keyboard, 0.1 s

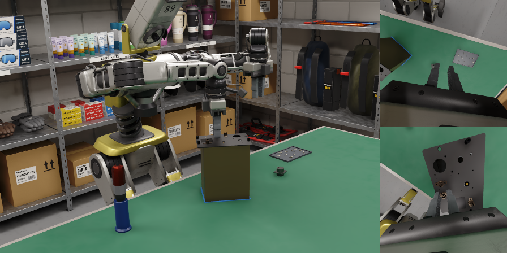R 70 460 1402, 0 100 0, 7 0 -100, 17. L 235 389 1624, 0 100 0, 75 0 66, 21. Base. Camera 1420, -1 30 95, 100 4 0

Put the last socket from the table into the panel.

R> a1 r4 z3 L> d2 f3 w2 q3 x7
